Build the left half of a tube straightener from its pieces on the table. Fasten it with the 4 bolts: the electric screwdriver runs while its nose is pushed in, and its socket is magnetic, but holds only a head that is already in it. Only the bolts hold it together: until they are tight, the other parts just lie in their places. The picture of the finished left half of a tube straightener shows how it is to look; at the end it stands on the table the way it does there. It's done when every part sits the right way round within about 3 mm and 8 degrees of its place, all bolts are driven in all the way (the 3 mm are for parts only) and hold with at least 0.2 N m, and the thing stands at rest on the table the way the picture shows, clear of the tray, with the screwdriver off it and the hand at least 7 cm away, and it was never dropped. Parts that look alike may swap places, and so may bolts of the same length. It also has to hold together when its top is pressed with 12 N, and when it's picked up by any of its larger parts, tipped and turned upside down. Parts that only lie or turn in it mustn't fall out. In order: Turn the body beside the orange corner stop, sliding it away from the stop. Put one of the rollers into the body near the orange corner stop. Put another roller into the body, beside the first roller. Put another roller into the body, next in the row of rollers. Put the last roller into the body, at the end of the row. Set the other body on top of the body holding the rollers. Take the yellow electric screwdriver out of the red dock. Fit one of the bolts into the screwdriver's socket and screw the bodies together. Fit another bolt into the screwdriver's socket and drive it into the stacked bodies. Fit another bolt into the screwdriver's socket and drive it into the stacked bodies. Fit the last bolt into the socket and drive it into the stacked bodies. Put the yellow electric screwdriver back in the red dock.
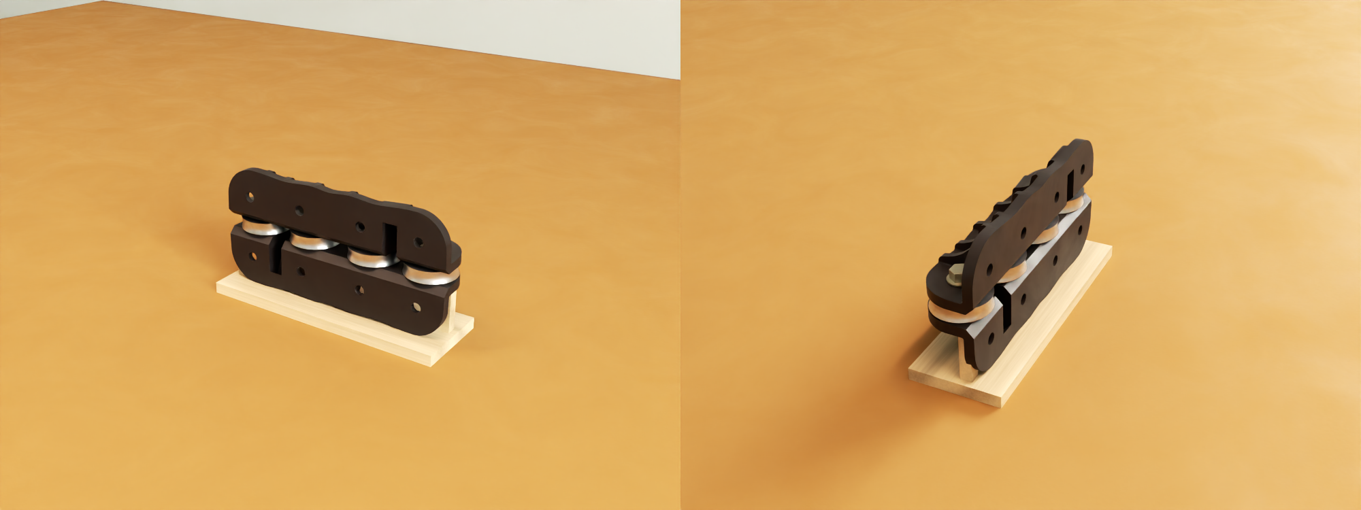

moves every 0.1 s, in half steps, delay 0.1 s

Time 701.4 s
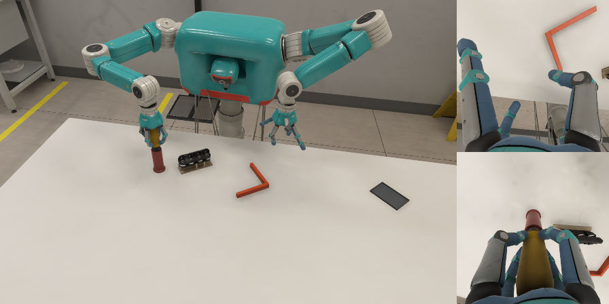C541 R435694483501600498596498473029t500481623i521500622m500523623r479500622e382638533 L551686480501600501428501431067t500540621i595500609m500460621r404500609e610593494

Rt500498500i502500500m500502500r498500500
Rt500497500i503500500m500503500r497500500
Rt500496500i503500500m500503500r497500500
Rt500487500i511500500m500511500r489500500
Rt500486500i512500501m500512500r487500500
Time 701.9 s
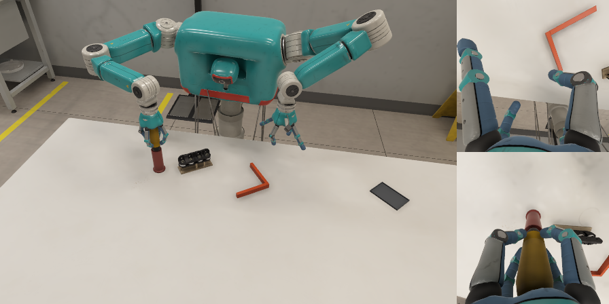C541 R435694483501600498596498473038t500476623i525500622m500527623r475500623e382638534 L551686480501600501428501431067t500540621i595500609m500460621r404500609e610593494

Rm500508500r490500500
hold
hold
hold
R500494500t500499500i502500500m500501500r498500500
R500478500
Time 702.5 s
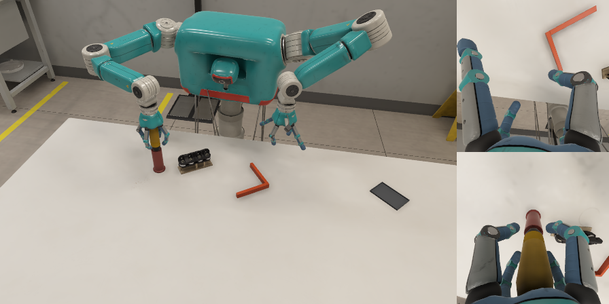C541 R435694483501600498596498473060t500464623i536500623m500537623r464500623e382638534 L551686480501600501428501431067t500540621i595500609m500460621r404500609e610593494

R500458500t500497500i503500500m500503500r497500500
R500438503
R500428503t500497500i503500500m500503500r497500500
R502424501t500498500e500456500
R502428501t500498500i503500500m500503500r497500500
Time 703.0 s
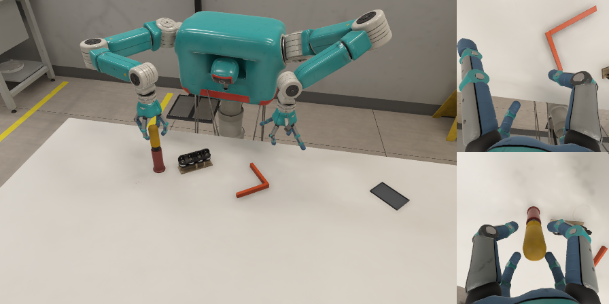C541 R435680483501600498596498473066t500460623i539500623m500539623r461500623e382633533 L551686480501600501428501431067t500540621i595500609m500460621r404500609e610593494

R500438503t500498500m500502500
R500450503
R500472503
hold
R500496500
